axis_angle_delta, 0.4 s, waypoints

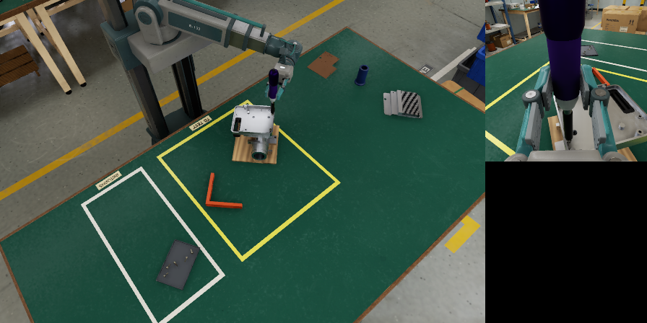R 613 121 237, 51 -86 0, -86 -51 0, 29. Base. Camera 1283 -489 1185, -45 31 -84, 62 78 -5

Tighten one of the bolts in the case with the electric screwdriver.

position: 0.0 0.1 -0.5; rotation: -0.74 -0.67 -0.01 0.1; gripper: 0.0
base: 0.0 0.0 0.0
